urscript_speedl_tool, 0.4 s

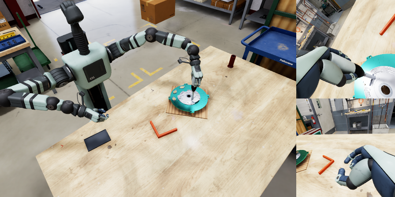R -277 760 630, 66 55 51, 61 1 -79, 8, tips 15 25 90, 15 54 91, 6 36 62, -9 34 55. L 237 780 857, -3 100 -5, -27 4 96, 27, tips 13 -19 104, 21 -59 105, 5 -59 105, -9 -36 47. Base. Camera 983, -5 72 69, 100 7 0

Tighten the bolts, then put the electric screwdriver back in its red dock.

speedl(in_tool([0.000, -0.001, -0.001, 0.00, 0.00, 0.00]), a=5) # right
rq_move(230) # right
set_thumb([0.000, 0.000, 0.000]) # right
set_index([0.000, 0.000, 0.000]) # right
set_middle([0.000, 0.000, 0.000]) # right
set_ring([0.000, 0.000, 0.000]) # right
speedl(in_tool([-0.001, 0.001, 0.014, 0.00, 0.00, 0.00]), a=5) # left
rq_move(218) # left
set_thumb([0.001, -0.004, -0.003]) # left
set_index([0.000, 0.002, 0.000]) # left
set_middle([-0.001, 0.003, 0.000]) # left
set_ring([0.000, 0.000, 0.000]) # left
set_base([0.000, 0.000, 0.000])
